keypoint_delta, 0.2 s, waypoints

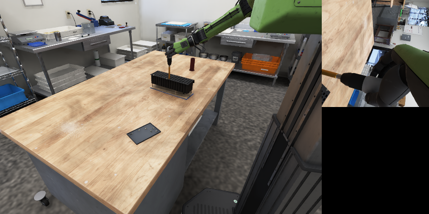R 55 326 1125, -63 52 58, -67 1 -74, 27, tips 15 25 124, 24 68 125, 6 67 125, -10 43 56. Base. Camera 606, 0 54 84, 100 0 0

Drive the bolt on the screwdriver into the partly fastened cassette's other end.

R502501500490501489510500512t503535487i498480494m499484494r500499500 B500500500
